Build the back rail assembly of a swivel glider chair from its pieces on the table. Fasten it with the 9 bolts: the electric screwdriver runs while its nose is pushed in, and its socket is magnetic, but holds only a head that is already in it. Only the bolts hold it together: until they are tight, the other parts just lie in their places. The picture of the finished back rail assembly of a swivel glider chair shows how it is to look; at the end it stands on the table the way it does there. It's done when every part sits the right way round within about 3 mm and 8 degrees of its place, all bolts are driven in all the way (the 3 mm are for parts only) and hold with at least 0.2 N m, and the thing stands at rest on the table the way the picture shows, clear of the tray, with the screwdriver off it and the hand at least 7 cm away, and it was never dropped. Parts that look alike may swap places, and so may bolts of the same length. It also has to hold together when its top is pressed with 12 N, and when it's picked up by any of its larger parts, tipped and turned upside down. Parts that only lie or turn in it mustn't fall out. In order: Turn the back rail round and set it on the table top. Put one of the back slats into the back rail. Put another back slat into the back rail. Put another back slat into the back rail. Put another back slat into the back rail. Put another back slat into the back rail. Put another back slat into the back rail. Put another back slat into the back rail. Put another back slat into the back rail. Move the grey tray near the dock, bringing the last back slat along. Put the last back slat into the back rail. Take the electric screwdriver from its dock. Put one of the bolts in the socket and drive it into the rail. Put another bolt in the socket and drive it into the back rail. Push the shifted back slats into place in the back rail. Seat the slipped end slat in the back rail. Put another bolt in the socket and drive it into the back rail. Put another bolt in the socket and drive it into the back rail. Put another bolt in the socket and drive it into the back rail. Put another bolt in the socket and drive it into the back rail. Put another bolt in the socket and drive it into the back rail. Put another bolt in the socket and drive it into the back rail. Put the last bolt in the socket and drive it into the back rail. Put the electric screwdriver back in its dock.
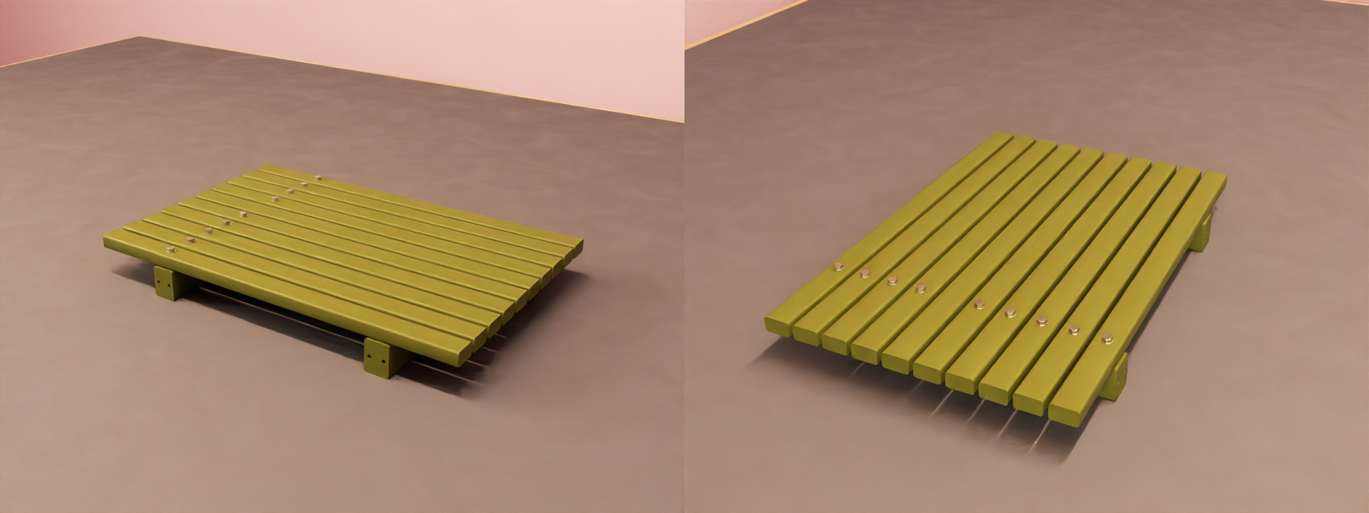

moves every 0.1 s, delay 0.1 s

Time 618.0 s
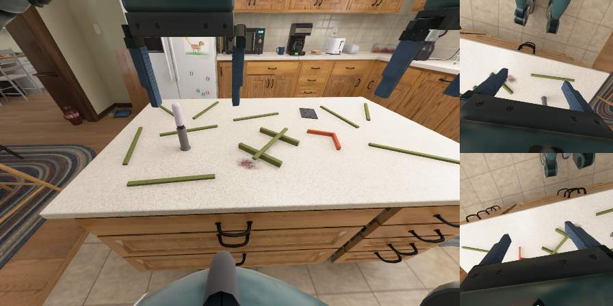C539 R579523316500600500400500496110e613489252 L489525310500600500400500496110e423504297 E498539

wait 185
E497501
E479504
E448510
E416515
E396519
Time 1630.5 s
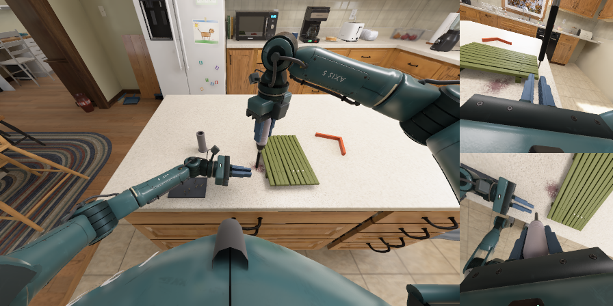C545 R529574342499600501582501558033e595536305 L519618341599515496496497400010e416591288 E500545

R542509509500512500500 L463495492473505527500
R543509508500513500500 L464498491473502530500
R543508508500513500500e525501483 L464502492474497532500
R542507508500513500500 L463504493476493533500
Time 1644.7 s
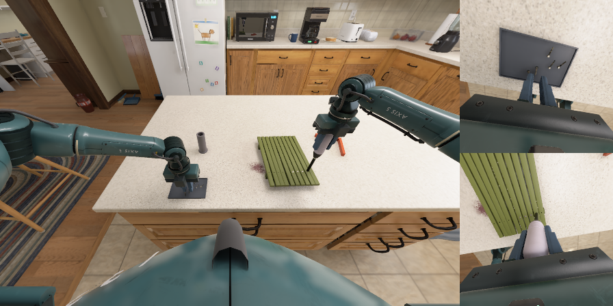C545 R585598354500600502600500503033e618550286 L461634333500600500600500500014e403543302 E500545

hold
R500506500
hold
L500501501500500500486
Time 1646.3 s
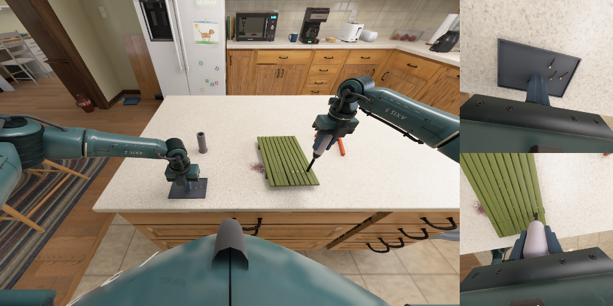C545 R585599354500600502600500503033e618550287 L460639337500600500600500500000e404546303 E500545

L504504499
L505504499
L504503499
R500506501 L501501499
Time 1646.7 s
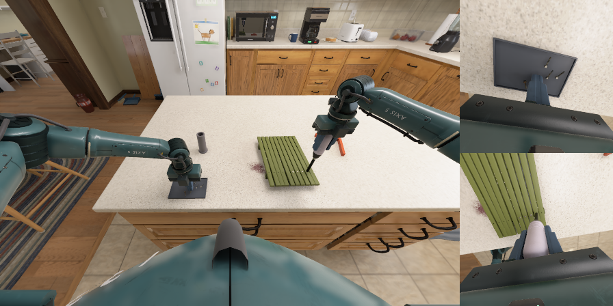C545 R585599354500600502600500503033e618550287 L462639337500600500600500500000e405546304 E500545

L500498499
R500506500 L500495500500500500514
L500493498500499500500
R500506500500501501500 L498493494500497500500
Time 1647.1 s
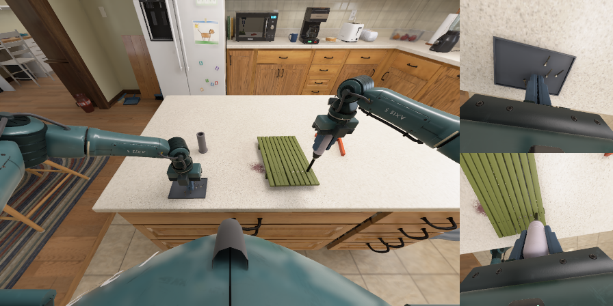C545 R585599354500600502600500504033e618550287 L462637337500600500600500500006e405546304 E500545

L498494492500497500500
L498495492500497500500
R500506500 L498497495
hold
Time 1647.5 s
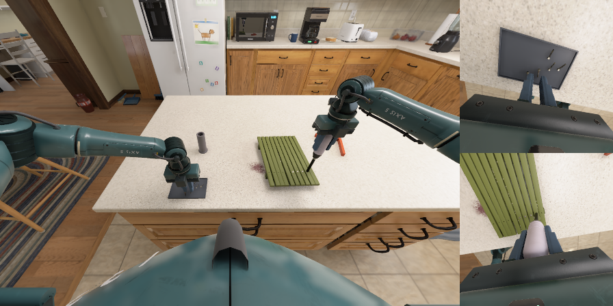C545 R585599354500600502600500503033e618550287 L461635333500600501600500505014e403544302 E500545

hold
hold
hold
hold
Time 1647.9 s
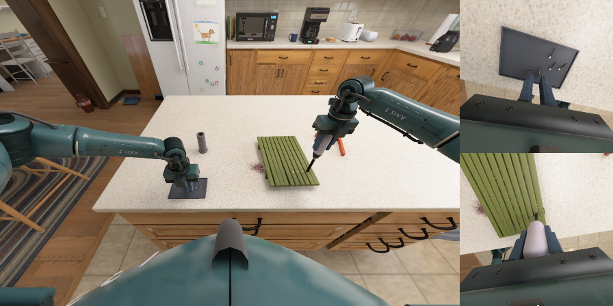C545 R585599354500600502600500503033e618550286 L461635333500600500600500505014e402544302 E500545

hold
hold
hold
hold
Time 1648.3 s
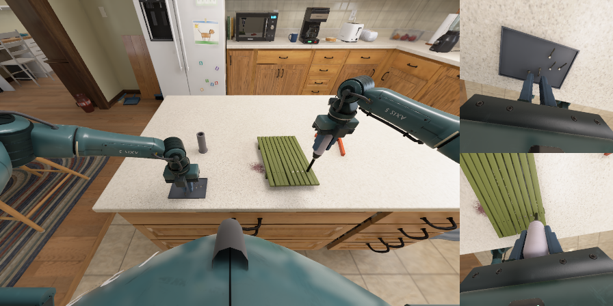C545 R585599354500600502600500503033e618550286 L461635333500600500600500505014e402544302 E500545

hold
hold
hold
hold
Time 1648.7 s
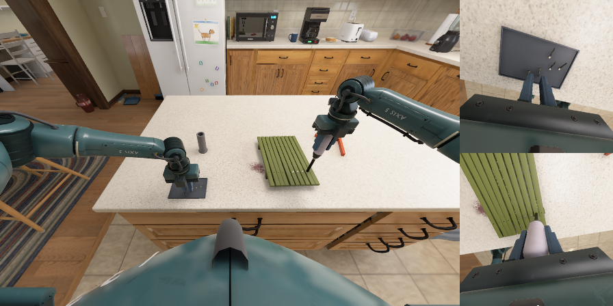C545 R585599354500600502600500503033e618550286 L461635333500600500600500505014e402544302 E500545

hold
hold
hold
hold
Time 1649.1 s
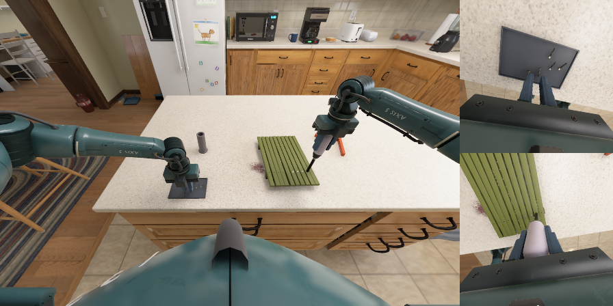C545 R585599354500600502600500503033e618550286 L461635333500600500600500505014e402544302 E500545

hold
hold
hold
hold
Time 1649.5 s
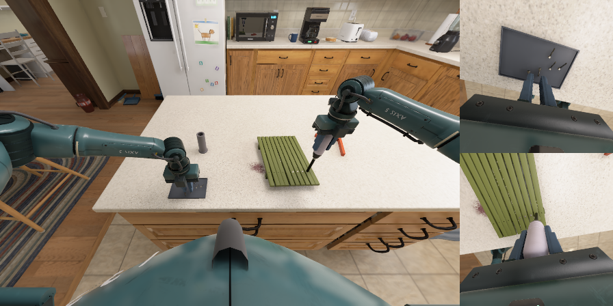C545 R585599354500600502600500503033e618550286 L461635333500600500600500505014e402544302 E500545

hold
hold
hold
hold
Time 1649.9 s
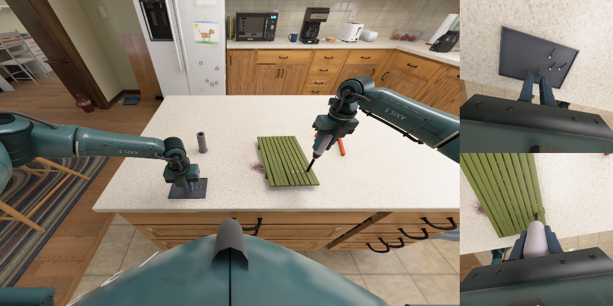C545 R585599354500600502600500503033e618550286 L461635333500600500600500505014e402544302 E500545

hold
hold
hold
hold
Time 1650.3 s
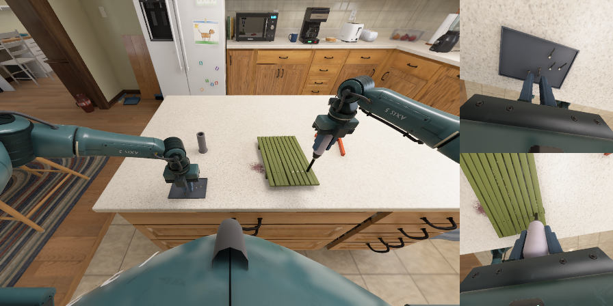C545 R585599354500600502600500503033e618550286 L461635333500600500600500505014e402544302 E500545

hold
hold
hold
hold
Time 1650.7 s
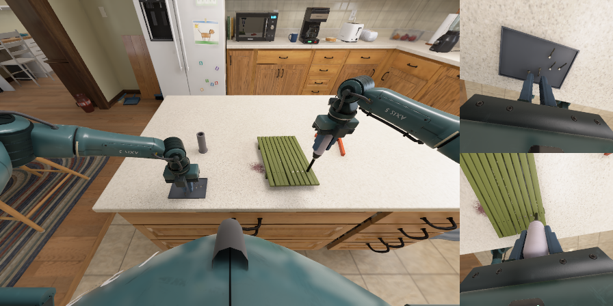C545 R585599354500600502600500503033e618550286 L461635333500600500600500505014e402544302 E500545

hold
hold
hold
hold
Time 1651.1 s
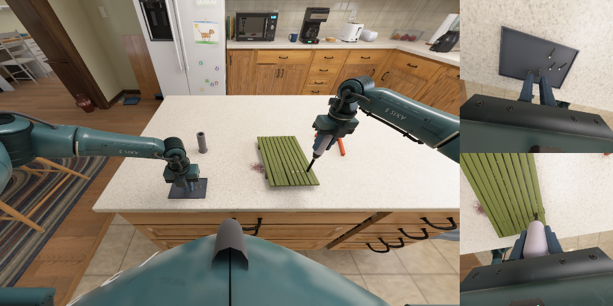C545 R585599354500600502600500503033e618550286 L461635333500600500600500505014e402544302 E500545

hold
hold
hold
hold
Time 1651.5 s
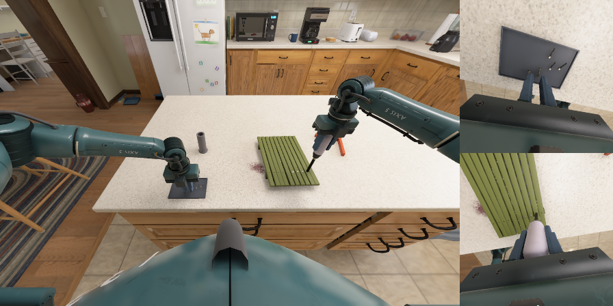C545 R585599354500600502600500503033e618550286 L461635333500600500600500505014e402544302 E500545

hold
hold
hold
hold
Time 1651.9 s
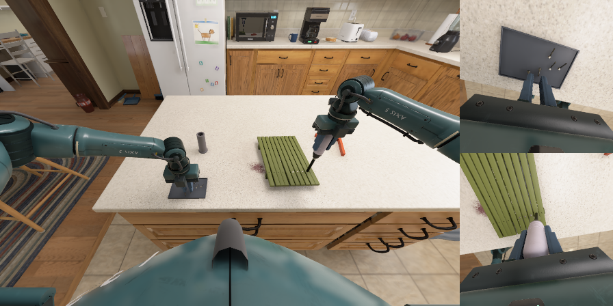C545 R585599354500600502600500503033e618550286 L461635333500600500600500505014e402544302 E500545

hold
hold
hold
hold
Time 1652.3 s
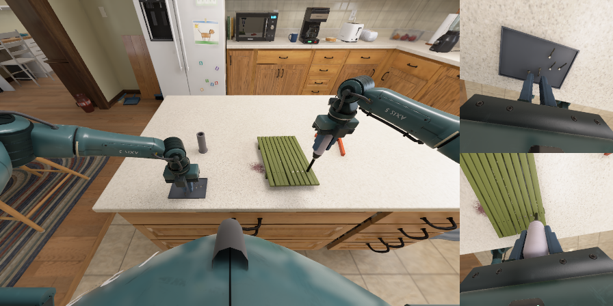C545 R585599354500600502600500503033e618550286 L461635333500600500600500505014e402544302 E500545

hold
L501502500500499500496
L503507500499496500500
L505512501499494500500
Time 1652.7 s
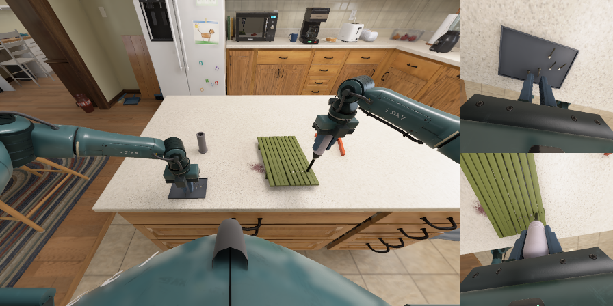C545 R585599354500600502600500503033e618550286 L461635333500600500600499506010e402544302 E500545

L504512501
L501510501
L499508501
L500506501e503500502
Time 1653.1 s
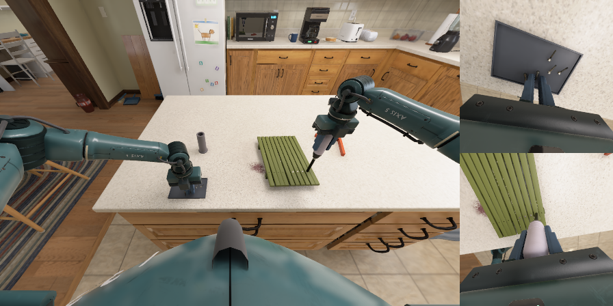C545 R585599354500600502600500503033e618550286 L462640333500600500599500511010e405547303 E500545

hold
L500502500500500500490
hold
L501502500
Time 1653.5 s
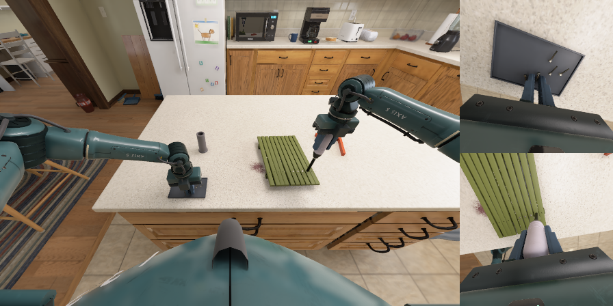C545 R585598355500600502600500503033e618550287 L462640334500600500599500511004e405546303 E500545

hold
hold
hold
hold
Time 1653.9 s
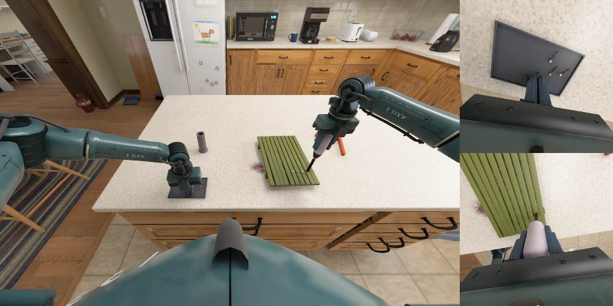C545 R585598355500600502600500503033e618550287 L462640334500600500599500511002e405546303 E500545

hold
hold
hold
hold
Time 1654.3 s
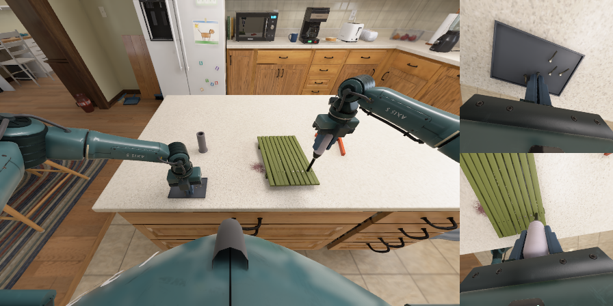C545 R585598355500600502600500503033e618550287 L462640334500600500599500511002e405546303 E500545

hold
hold
R500497500 L502493500
R500484500 L503482500499502499500
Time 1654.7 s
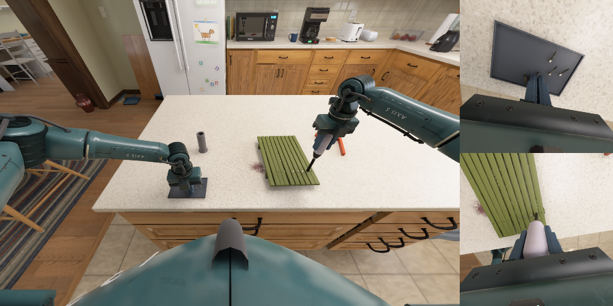C545 R585597354500600502600500503033e618550286 L462639333500600500599500511002e405546303 E500545

R496475498500501501500 L511478501496511493500
R490468497500504500500 L522483500491522486500
R479476495500508500500 L529490501489529480500
R469486495500512500500 L532493501490531477500
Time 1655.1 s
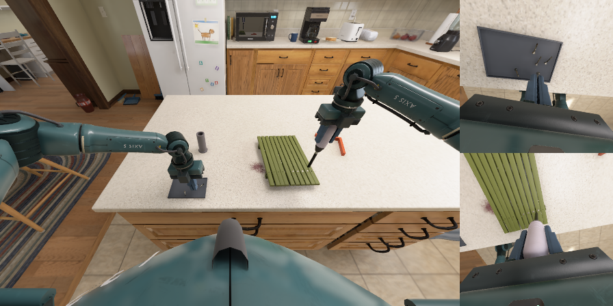C545 R582588353499600502600501499033e618547287 L469632334513599490598486490002e404545303 E500545

R464491493500514500500 L532494501493531475500
R462491493500515500500 L532494501496529472500
R463491492500515500500 L532494502500526470500
R462491491500514500500 L534493502504524468500
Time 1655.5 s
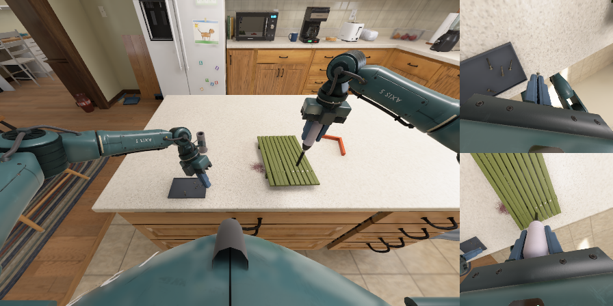C545 R565584350500600502597501476033e612546293 L485629334544584468568446450002e408557303 E500545

R462491491500514501500e486492513 L534493502508521466500
R463491491500515501500e485487513 L534493502512518465500
R463491492500515500500 L533493504516514465500
R462492491500515500500e481490514 L534492506519510466500
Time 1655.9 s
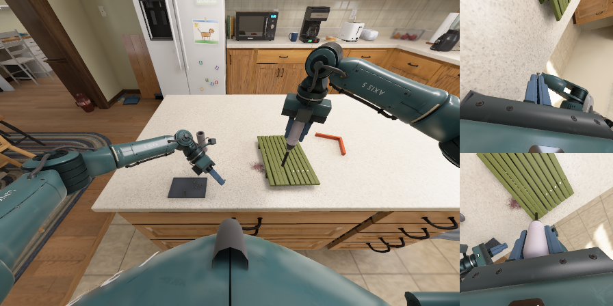C545 R549580346500600502590501455033e605542299 L499625335571560464519434427002e412570301 E500545

R461492491500515500500e480485514 L534493507522506467500e510530488
R462490491500514500500 L534491507525502469500
R464490492500514501500 L534490508528498471500
R467493493500513501500 L534492509530494474500
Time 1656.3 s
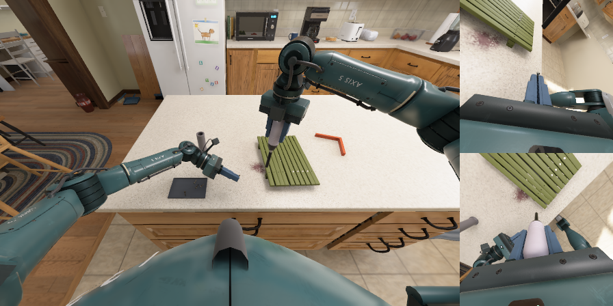C545 R532577343500600502578501437033e596538305 L514622338591533477491463408002e417584295 E500545

R474493495500510500500 L531492509528492478500
R481494496500508500500 L526493507525491483500
R489496497 L517495504517493489500
hold
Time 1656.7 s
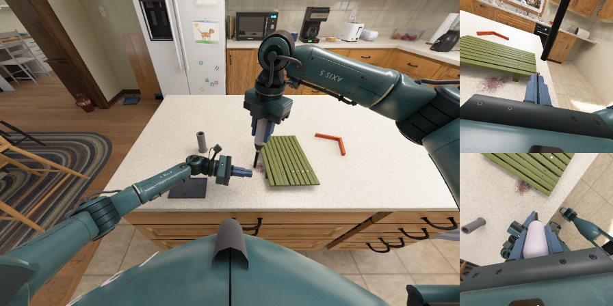C545 R524575341500600502570501428033e590536308 L525619342599513497497499400002e422595287 E500545

R500499500500500500500
L500500500
hold
hold
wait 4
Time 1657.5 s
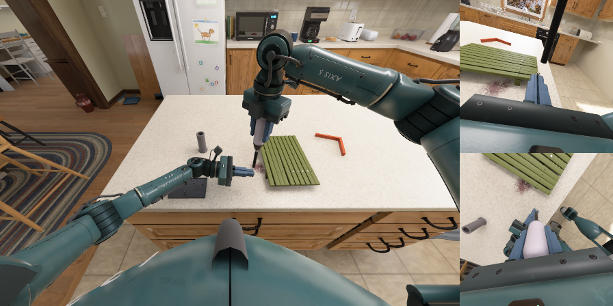C545 R524575341500600502570501428033e590536308 L525619342599513497497500400002e423595287 E500545

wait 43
R501502501
R502507502
R502510502
R501510501
R500509500
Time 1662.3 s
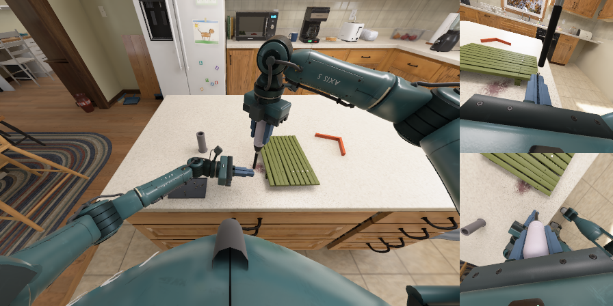C545 R524577342500600502570501428033e590538307 L525619342599513497497500400002e423595287 E500545

R500507500
R500504500500498500500
R500501501499494500500
R500500501500489500500
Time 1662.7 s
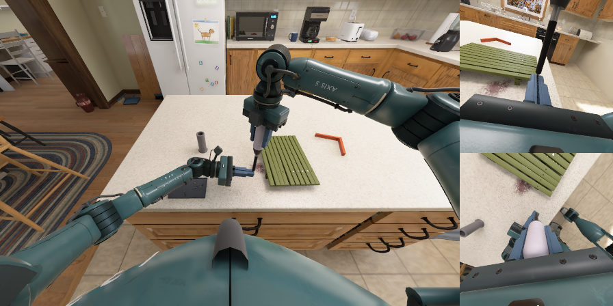C545 R524581342500600502571501430033e590539307 L525619342599513497497500400002e423595287 E500545

R500501500500485500500
R500501499500480500500
R500501499500475500500
R500501499500471500500
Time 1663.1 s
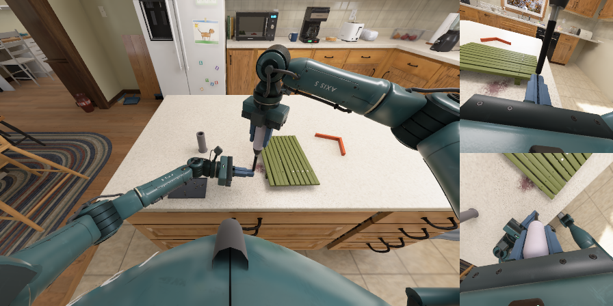C545 R524581342499600501584501446033e590540307 L525619342599513497497500400001e423595287 E500545

R501501500500469500500
R501502500500468500500
R500501500500468500500
R500500500500467500500
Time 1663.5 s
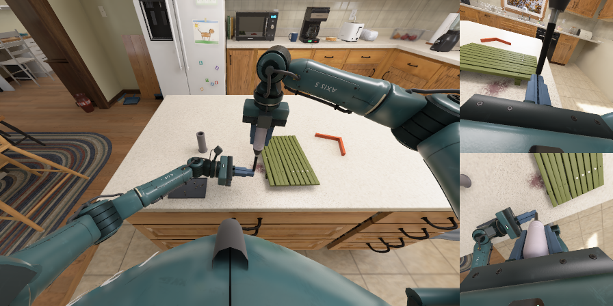C545 R524581342499600501599501488033e591540307 L525619342599513497497500400001e423595287 E500545

R500500500500467500500
R500500500500467500500
R500501500500467500500
R500501500500467500500 L500499500
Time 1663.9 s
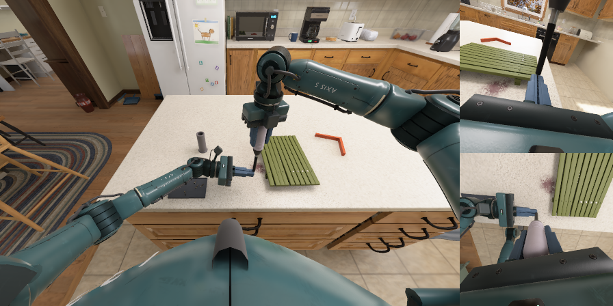C545 R524581342499600501593501536033e591540307 L525619342599513497497500400001e423595287 E500545

R500501500500468500500
hold
R500500500500504500500e500497500
R500500499500513500500
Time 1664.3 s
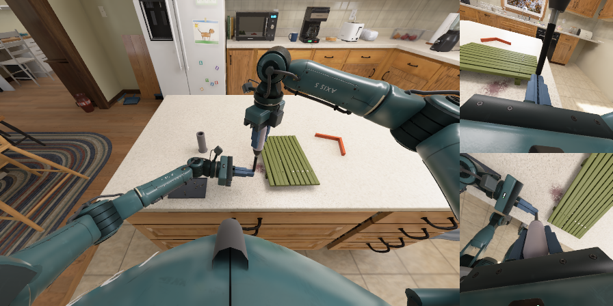C545 R524581342499600501571501570033e591540307 L525619342599513497497500400002e423595287 E500545

hold
hold
hold
hold
hold
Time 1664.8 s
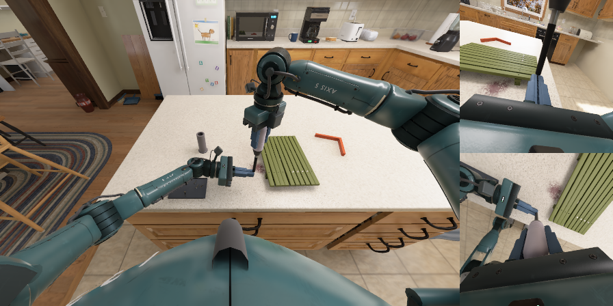C545 R524582342499600501579500562033e591540307 L525619342599513497497500400001e423595287 E500545

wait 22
R499500500
hold
hold
R500500500500500500500
hold
hold
hold
hold
L500500500500500500514
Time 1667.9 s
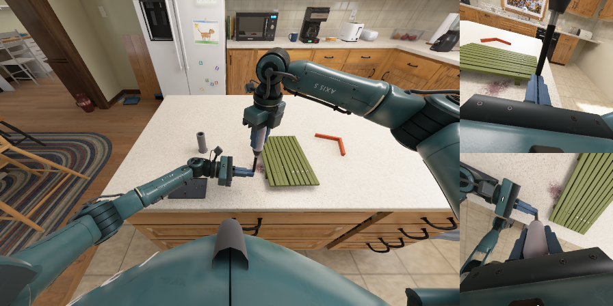C545 R524582342499600501579500562033e591540307 L525619342599513497497500400001e423595287 E500545

R500502500 L500500500500500500506
R500503500
hold
L500498499500500499506
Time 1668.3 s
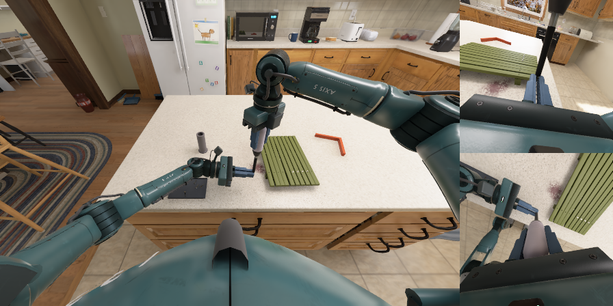C545 R524583342499600501579501562033e591540307 L525619342599513497497500400004e423595287 E500545

hold
L500498500
R500500500
R500497499
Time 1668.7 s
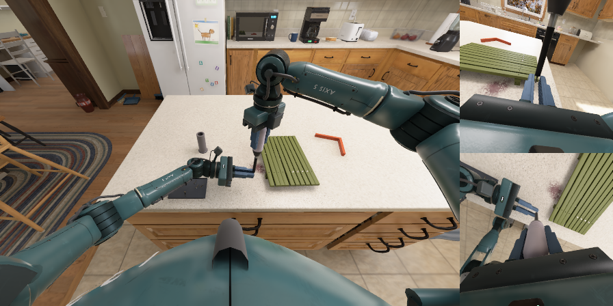C545 R524583342499600501579500562033e591541307 L525619342599513497497500400010e423596287 E500545

R500489499
R503482500500501500500 L496499500
R510480503500503500500 L485499499499500501500
R521486504500506500500 L475498498494501506500
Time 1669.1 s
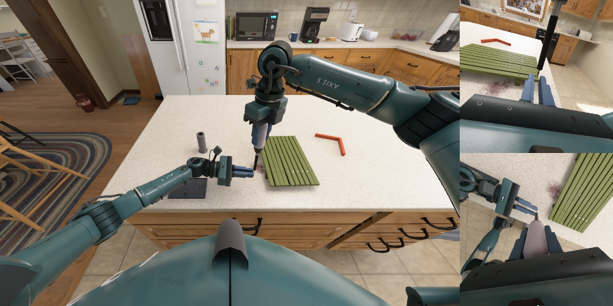C545 R525578342499600501579500561033e591539307 L524618342599512497497500400010e423595287 E500545

R532496506500509500500 L469496495483504514500
R539505507500510500500 L467495492474505521500
R541509507500511500500 L467497491471503525500
R540508507500511500500 L467499491471499528505
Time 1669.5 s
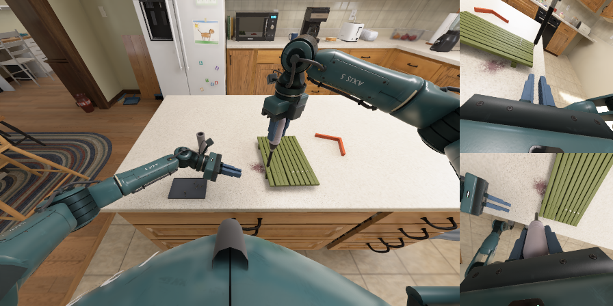C545 R539577344499600501587501550033e599538303 L511617339594532486496472404010e412586290 E500545

R540507508500511500500 L466502491473495530500
R541506508500512500500 L466505492475491530500
R542506508500512500500 L466507493478486531497
R540506508500511500500 L467508493481483531500
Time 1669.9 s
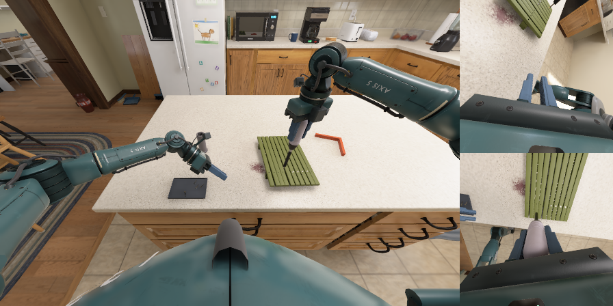C545 R559581348499600501595501532033e611541294 L494619335572565476530440426012e402565297 E500545

R539507508500511499500 L467508494483480530500
R538508508500511499500 L466509494486477530500
R539508508500511500500 L466511494489474529500
R538507507500511500500 L467512494492471528500
